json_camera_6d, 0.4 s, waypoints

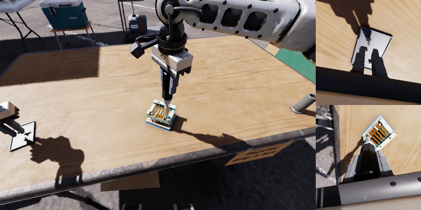R 32 -57 416, 1 66 75, -56 -62 55, 33. L -535 102 511, 0 66 75, -83 42 -37, 15. Base. Head 0 49. Camera 502, 0 -66 -75
{"right": {"position": [0.032, -0.057, 0.416], "rotation": [-0.831, 0.422, -0.363, -0.556, -0.623, 0.550], "gripper": 0.033}, "left": {"position": [-0.535, 0.102, 0.511], "rotation": [0.561, 0.620, -0.549, -0.828, 0.423, -0.368], "gripper": 0.015}, "base": [0.000, 0.000, 0.000], "head": [-0.003, 0.855]}

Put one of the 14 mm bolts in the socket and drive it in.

{"right": {"position": [0.032, -0.052, 0.422], "rotation": [-0.831, 0.422, -0.362, -0.556, -0.623, 0.550], "gripper": 0.000}, "left": {"position": [-0.535, 0.102, 0.511], "rotation": [0.561, 0.620, -0.549, -0.828, 0.423, -0.368], "gripper": 0.015}, "base": [0.000, 0.000, 0.000], "head": [-0.003, 0.855]}
